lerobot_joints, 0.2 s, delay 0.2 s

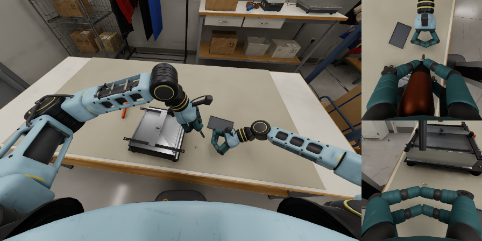R joints 32 70 -65 108 124 -45 2, 371 -147 76, 0 82 -57, 100 0 -1, 0, tips 19 -7 104, 19 4 102, -19 6 104, -19 -5 104. L joints 74 26 -72 117 80 -80 88, 375 -57 244, 6 -43 -90, -100 -2 -5, 4, tips 21 10 128, 19 -10 129, -19 -2 129, -19 8 130. Torso joints 699. Base. Head 0 55. Camera 125 -2 628, 57 0 -82, 0 -100 0
{"right_j1.pos": 31.9, "right_j2.pos": 69.9, "right_j3.pos": -65.4, "right_j4.pos": 108.4, "right_j5.pos": 124.5, "right_j6.pos": -44.8, "right_j7.pos": 2.3, "right_grip.pos": 0, "right_thumb_x.pos": 18.6, "right_thumb_y.pos": -7.4, "right_thumb_z.pos": 104.4, "right_index_x.pos": 18.6, "right_index_y.pos": 3.8, "right_index_z.pos": 102.2, "right_middle_x.pos": -18.6, "right_middle_y.pos": 5.7, "right_middle_z.pos": 103.6, "right_ring_x.pos": -18.6, "right_ring_y.pos": -5.4, "right_ring_z.pos": 103.5, "left_j1.pos": 74.0, "left_j2.pos": 25.9, "left_j3.pos": -72.1, "left_j4.pos": 117.2, "left_j5.pos": 79.7, "left_j6.pos": -80.2, "left_j7.pos": 88.2, "left_grip.pos": 3, "left_thumb_x.pos": 21.4, "left_thumb_y.pos": 9.7, "left_thumb_z.pos": 127.9, "left_index_x.pos": 18.6, "left_index_y.pos": -10.3, "left_index_z.pos": 129.2, "left_middle_x.pos": -18.6, "left_middle_y.pos": -2.0, "left_middle_z.pos": 128.6, "left_ring_x.pos": -18.6, "left_ring_y.pos": 7.7, "left_ring_z.pos": 130.4, "t1.pos": 699.1, "forward.pos": 0.0, "left.pos": 0.0, "turn_left.pos": 0.0, "pan.pos": 0.0, "tilt.pos": 55.1}

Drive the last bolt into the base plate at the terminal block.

{"right_j1.pos": 45.9, "right_j2.pos": 70.9, "right_j3.pos": -70.1, "right_j4.pos": 118.1, "right_j5.pos": 92.5, "right_j6.pos": -57.9, "right_j7.pos": 33.2, "right_grip.pos": 16, "right_thumb_x.pos": 18.6, "right_thumb_y.pos": -17.3, "right_thumb_z.pos": 109.4, "right_index_x.pos": 18.6, "right_index_y.pos": 16.8, "right_index_z.pos": 108.9, "right_middle_x.pos": -18.6, "right_middle_y.pos": 16.6, "right_middle_z.pos": 109.3, "right_ring_x.pos": -18.6, "right_ring_y.pos": -17.2, "right_ring_z.pos": 109.2, "left_j1.pos": 76.8, "left_j2.pos": 35.7, "left_j3.pos": -68.6, "left_j4.pos": 119.2, "left_j5.pos": 86.6, "left_j6.pos": -88.6, "left_j7.pos": 81.2, "left_grip.pos": 0, "left_thumb_x.pos": 18.6, "left_thumb_y.pos": -5.1, "left_thumb_z.pos": 119.7, "left_index_x.pos": 18.6, "left_index_y.pos": 15.7, "left_index_z.pos": 113.2, "left_middle_x.pos": -18.6, "left_middle_y.pos": 23.9, "left_middle_z.pos": 109.4, "left_ring_x.pos": -18.6, "left_ring_y.pos": -23.5, "left_ring_z.pos": 109.2, "t1.pos": 699.1, "forward.pos": 0.0, "left.pos": 0.1, "turn_left.pos": 0.0, "pan.pos": -0.1, "tilt.pos": 55.1}
